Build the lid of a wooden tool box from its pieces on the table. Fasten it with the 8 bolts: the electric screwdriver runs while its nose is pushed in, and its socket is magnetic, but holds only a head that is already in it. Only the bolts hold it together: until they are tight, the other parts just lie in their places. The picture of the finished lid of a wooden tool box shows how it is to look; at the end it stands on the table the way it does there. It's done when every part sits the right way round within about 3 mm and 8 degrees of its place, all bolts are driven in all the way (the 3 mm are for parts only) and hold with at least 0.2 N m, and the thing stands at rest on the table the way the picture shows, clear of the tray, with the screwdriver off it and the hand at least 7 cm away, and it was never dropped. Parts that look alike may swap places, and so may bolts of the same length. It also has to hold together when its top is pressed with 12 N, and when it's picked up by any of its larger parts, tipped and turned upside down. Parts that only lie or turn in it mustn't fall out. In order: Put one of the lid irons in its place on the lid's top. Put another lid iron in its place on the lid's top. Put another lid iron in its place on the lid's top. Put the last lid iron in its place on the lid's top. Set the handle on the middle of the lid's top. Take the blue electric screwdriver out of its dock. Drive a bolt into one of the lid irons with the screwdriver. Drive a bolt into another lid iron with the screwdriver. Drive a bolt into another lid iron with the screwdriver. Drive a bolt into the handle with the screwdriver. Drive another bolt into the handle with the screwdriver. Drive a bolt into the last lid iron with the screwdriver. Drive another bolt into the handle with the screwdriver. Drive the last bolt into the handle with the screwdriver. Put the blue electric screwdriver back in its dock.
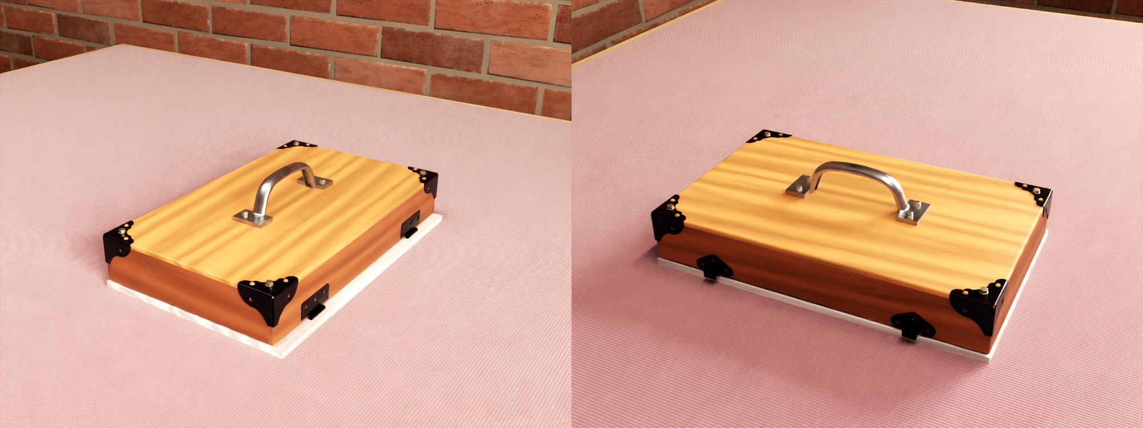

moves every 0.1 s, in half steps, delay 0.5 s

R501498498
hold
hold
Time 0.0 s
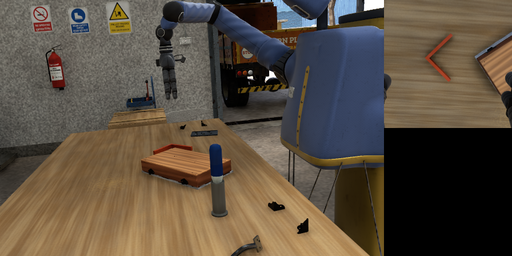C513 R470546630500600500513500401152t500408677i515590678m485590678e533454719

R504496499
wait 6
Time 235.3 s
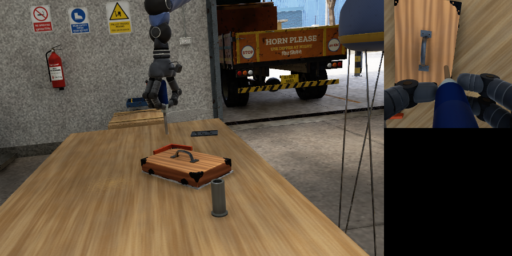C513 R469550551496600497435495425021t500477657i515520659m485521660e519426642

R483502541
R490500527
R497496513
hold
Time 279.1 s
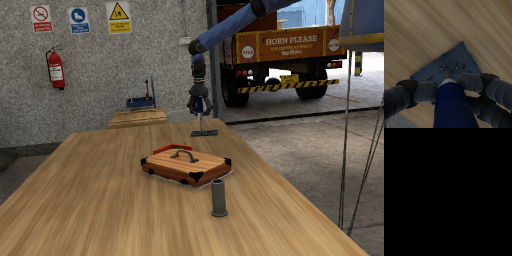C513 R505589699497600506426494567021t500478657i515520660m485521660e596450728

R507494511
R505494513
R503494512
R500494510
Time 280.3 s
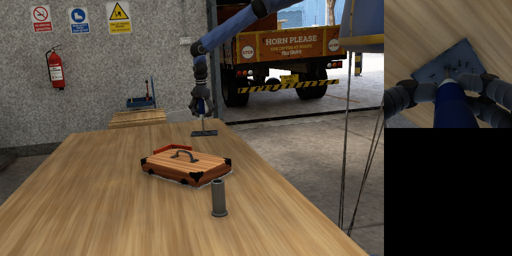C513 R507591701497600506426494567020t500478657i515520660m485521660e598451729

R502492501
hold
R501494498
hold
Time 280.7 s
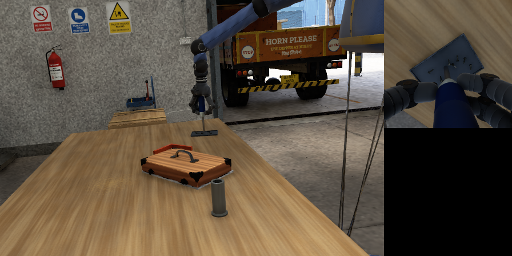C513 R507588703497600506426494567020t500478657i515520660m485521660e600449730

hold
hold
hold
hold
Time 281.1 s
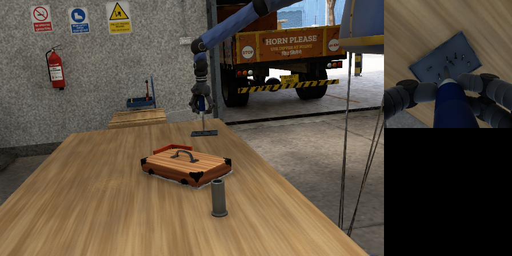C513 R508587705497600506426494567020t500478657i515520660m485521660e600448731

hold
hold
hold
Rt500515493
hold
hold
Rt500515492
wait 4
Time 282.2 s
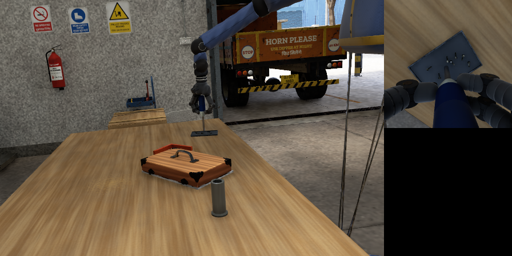C513 R508587705497600506426494567021t500478658i515520660m485521660e600448731

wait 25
R495496497
R487498497
R479500497
R470500497
R472500496
R481502496
R491502498
R500502498
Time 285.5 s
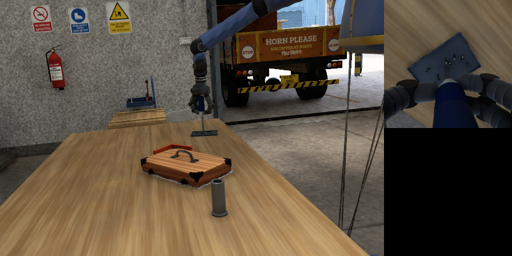C513 R506588705497600505426494567021t500478658i515520660m485521660e599449730

hold
R503498497
R499498494
R494496491
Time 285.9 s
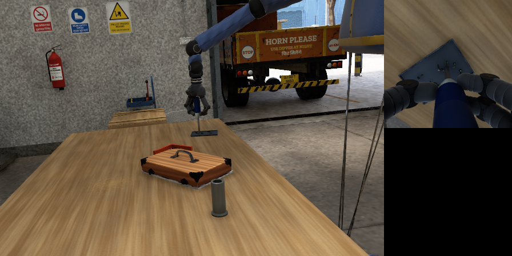C513 R500589705497600505426494567021t500478658i515520660m485521660e594450727

R489496488
R485496487
R484496483
R483496481
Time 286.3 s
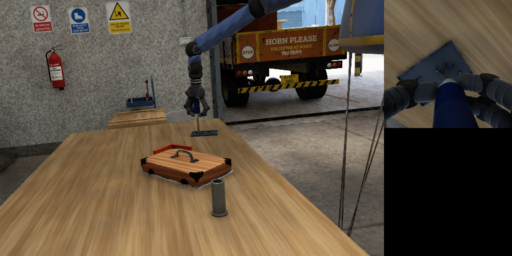C513 R500590705497600506426494567020t500478658i515520660m485521660e594451726

R484496483
R482496486e477504481
R484496485
R484496483
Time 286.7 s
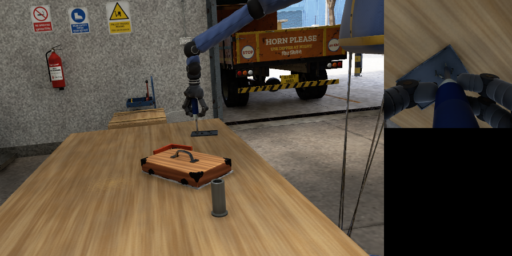C513 R498590703497600506426494567020t500478658i515520660m485521660e592451725

R491496490
R497494495
R502488500
R507482503
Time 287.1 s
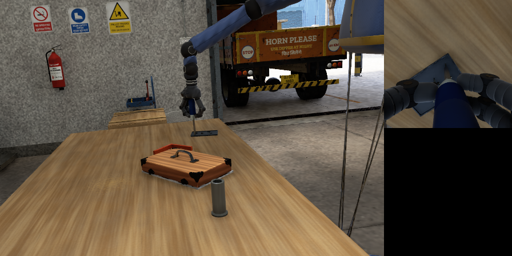C513 R494590700497600506426494567020t500478658i515520660m485521660e588452722

R512482506
R514484509
R512488507
hold
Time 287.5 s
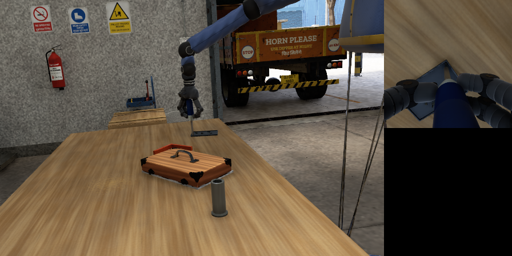C513 R491590698497600506426494567020t500478658i515520660m485521660e586452720

hold
hold
hold
hold
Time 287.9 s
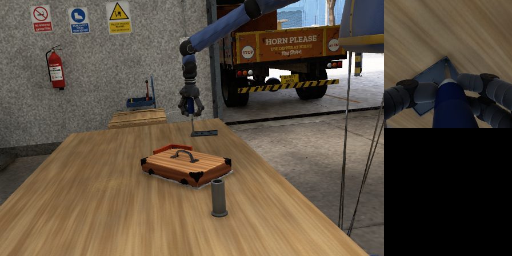C513 R493588700497600506426494567020t500478658i515520660m485521660e588451722

hold
hold
hold
hold
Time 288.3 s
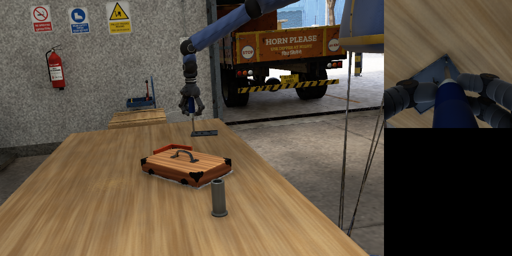C513 R493588700497600506426494567020t500478658i515520660m485521660e588451722

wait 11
R504494499497500503500
R507494504493498506500
R511494514488498509500
R517494521479496515500
R522496526470494521500e584508552
R526498533465494527500
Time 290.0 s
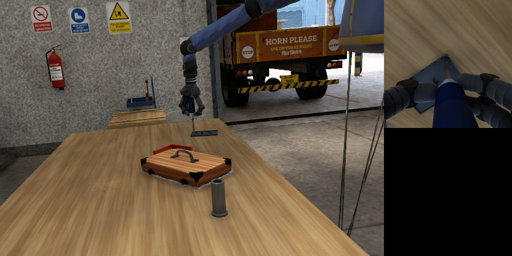C513 R493588700497600506426494567020t500478658i515520660m485521660e588451722

R527502535464494529500
R527504535462494529500
R524506533460494532500
R524512533460494532500
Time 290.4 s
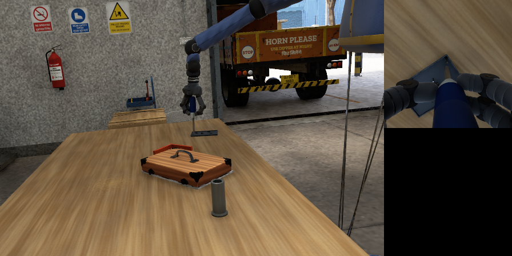C513 R495588703491599496425496567020t500478658i515520660m485521660e598451729

R524516531462494531500
R521518530463494533500
R521520528464494533500
R518522523467496528500
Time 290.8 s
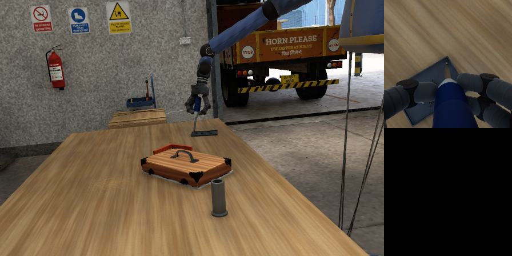C513 R499589709473592471423498564020t500478658i515520660m485521660e618454739

R514522515472496523500
R513520511480498519500
R508514506487500513500
R504508501
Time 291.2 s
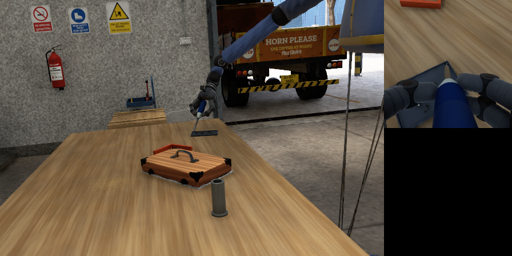C513 R503593715457572446420498561020t500478658i515520660m485521660e631463742

R503502497499500502500
hold
hold
hold
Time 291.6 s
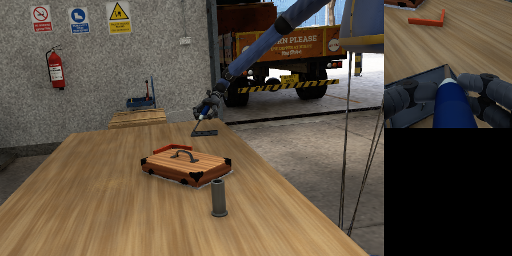C513 R505597719449552431419497558020t500478658i515520659m485521660e634476739

hold
hold
hold
hold
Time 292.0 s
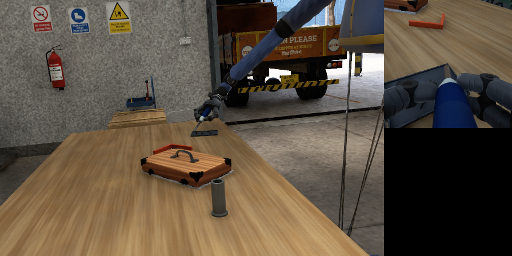C513 R506599719447548430419496558020t500478658i515520659m485521660e634479738

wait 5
R502496500
R502498500
R501502498
R501504498
R501504498
R502504500
R502504500
R502502500
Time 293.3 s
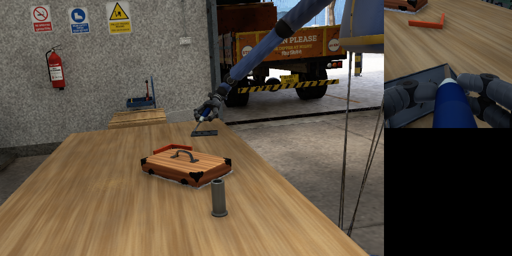C513 R506600720447548430419496558020t500478658i515520659m485521660e634480738

R501502498502500500500
R501504498
R501502498
R501500498
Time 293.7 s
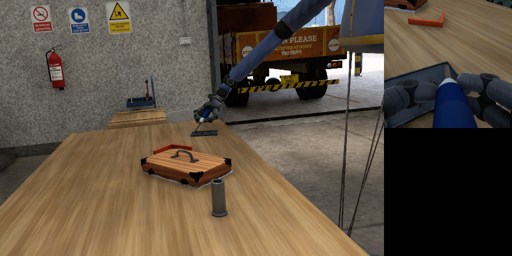C513 R506602719447548430419496558020t500478658i515520659m485521660e633481737

R502498500
hold
hold
hold
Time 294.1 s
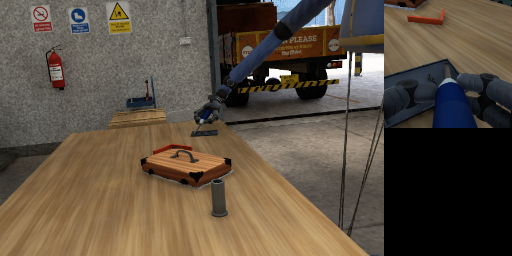C513 R506603720448549430419496558020t500478658i515520659m485521660e632482736

hold
hold
hold
hold
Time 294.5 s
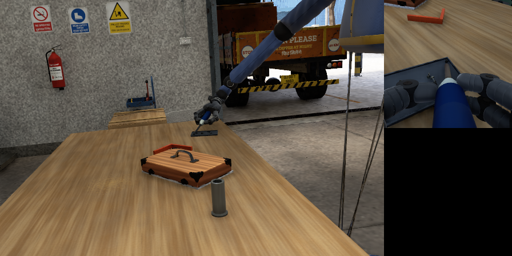C513 R506604720448548430419496558020t500478658i515520659m485521660e632483736

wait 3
Ri500489495
hold
Rm500485492
R501494494
R500492492
R498492490e487502497
R498492490
R498492490
R501492494
R499494496
R499496496
R499496494
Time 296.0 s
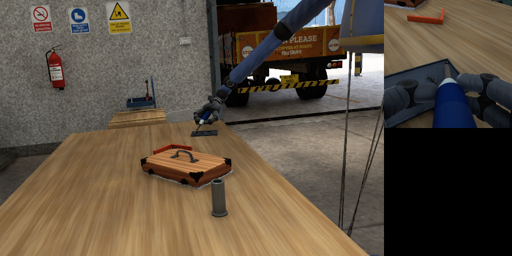C513 R505604719448549430419496558020t500478658i515520659m485521660e632482736

hold
R501496496
R499496496
hold
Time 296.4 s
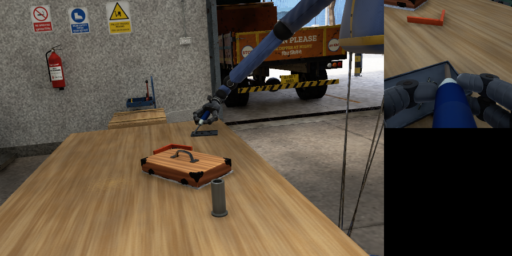C513 R504603718448549430419496558020t500478658i515520659m485521660e632482736

R501494496i500489496
R501494496
hold
hold
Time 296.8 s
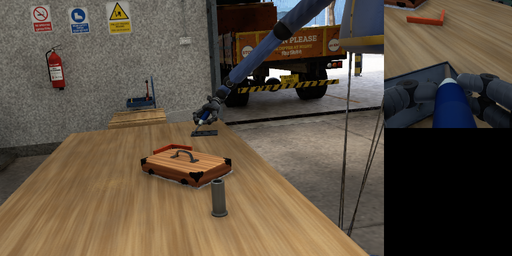C513 R504604717448549430419496558020t500478658i515520659m485521660e631482736

hold
hold
hold
hold
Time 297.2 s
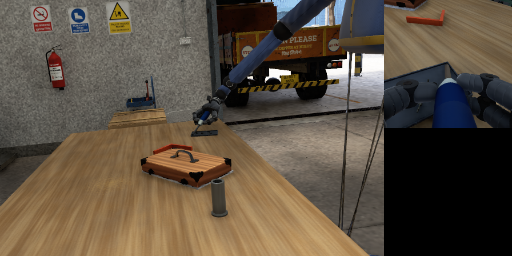C513 R504604717447549430419496558020t500478658i515520659m485521660e631482736

hold
hold
hold
R501496498500502498500
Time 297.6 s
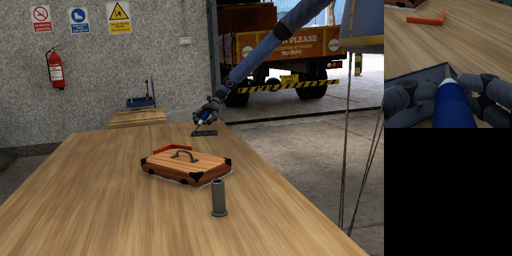C513 R504604717447549430419496558020t500478658i515520659m485521660e631482736

R501496498491510486500
R501494498481516472500
R501494496478520466500
R501494496480522466500
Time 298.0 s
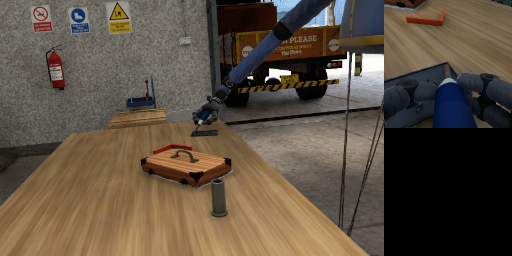C513 R504604717447549430419496558020t500478658i515520659m485521660e631482736

R501494498480520466500
R500494498480518468500
R499494496487512480500
R501494498
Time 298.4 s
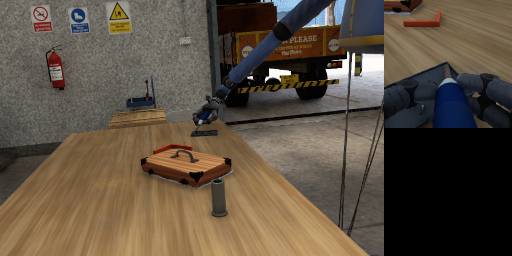C513 R504604717448549430423509563020t500478658i515520659m485521660e631483735

hold
hold
hold
hold
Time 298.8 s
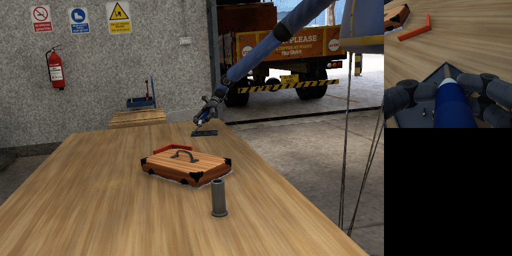C513 R504603717450550430439538570020t500478657i515520660m485521660e631484735

hold
hold
hold
hold
hold
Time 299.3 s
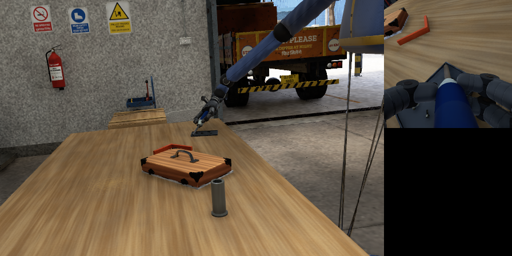C513 R503603717450550430442541570020t500478657i515520660m485521660e631485735

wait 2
R501496498505498505500
R501496498512490518500
R501496498519482528500
R501496498524478533500
R500494498524478533500
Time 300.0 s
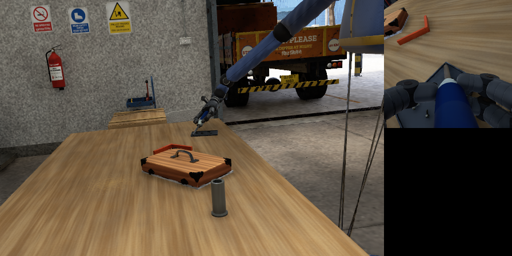C513 R503603717450550430442541570020t500478657i515520660m485521660e631485735

R501496498525478535500
R501496498521482530500
hold
hold
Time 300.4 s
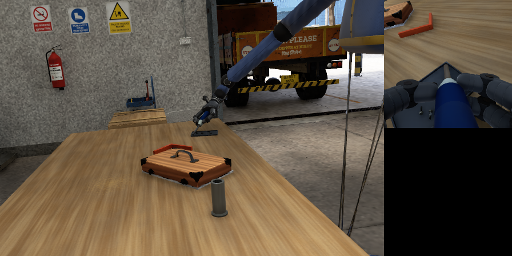C513 R503604717449550430430524568020t500478657i515520660m485521660e631484735

hold
hold
hold
R501494498
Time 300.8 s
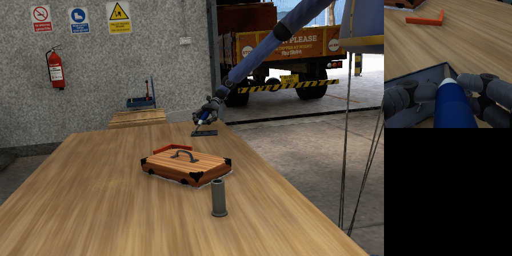C513 R503604717448549430419497558020t500478657i515520660m485521660e631483735

hold
hold
hold
hold
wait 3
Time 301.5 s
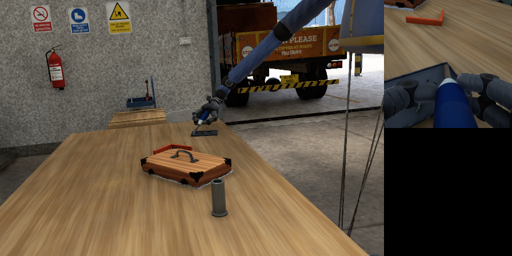C513 R503604717448549430419497559020t500478657i515520660m485521660e631483735

hold
R501496496
hold
hold
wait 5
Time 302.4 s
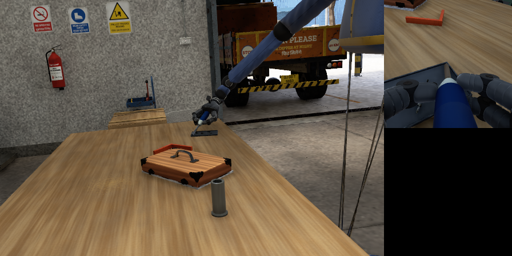C513 R503604717448549430419497559020t500478657i515520659m485521660e631483735

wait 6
R502494500
R504492501
R507490503
R508488506
R511486514
R517482521
R520482524
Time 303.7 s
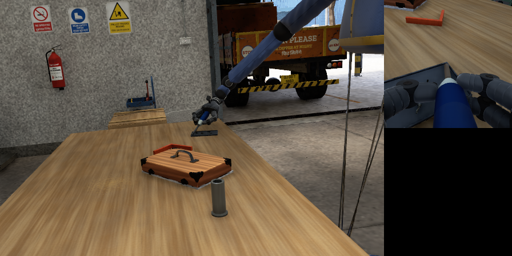C513 R503604717448549430419497559020t500478658i515520659m485521660e631483735

R518486523
R513490513
R507492504
hold
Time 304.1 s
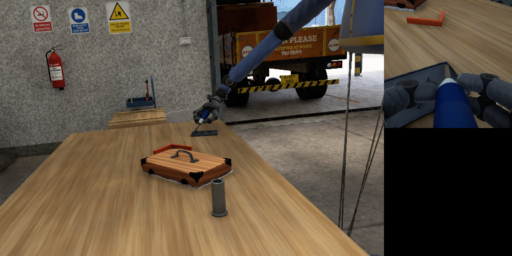C513 R505602719448549430419497559020t500478658i515520660m485521660e633482736

hold
hold
hold
R501494498500500502500
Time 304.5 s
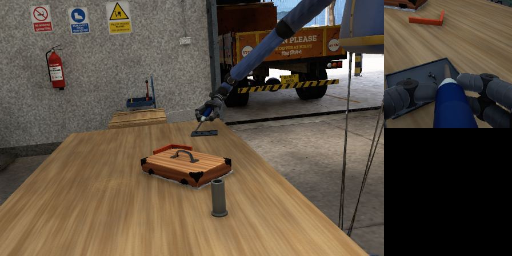C513 R508600723448549430419497559020t500478658i515520660m485521660e635480738

hold
hold
hold
hold
hold
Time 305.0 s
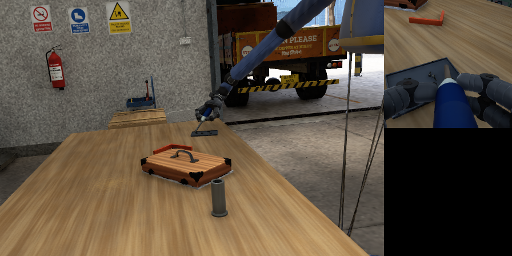C513 R508600724448549430419497559020t500478658i515520660m485521660e635480738

hold
hold
hold
hold
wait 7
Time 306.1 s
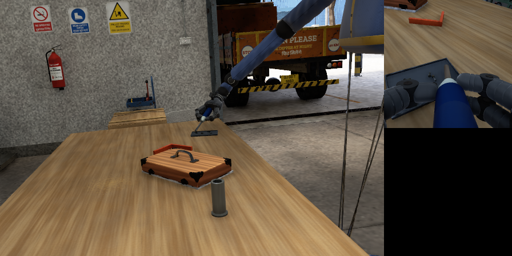C513 R508600723447548430419496559020t500478658i515520660m485521660e635480738

hold
hold
hold
hold
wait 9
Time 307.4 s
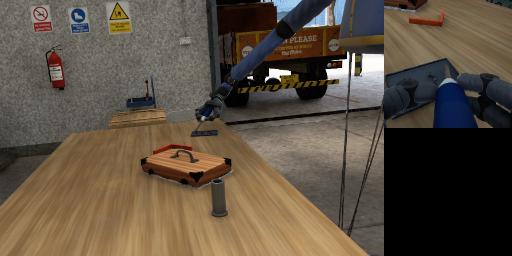C513 R508600723447548430419496559020t500478658i515520660m485521660e635480738

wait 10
R500490492502500500500
R498480484
R497468470506498499500
R494458454512496499500
R488448437518494498500
R480442423522494497500e493446514
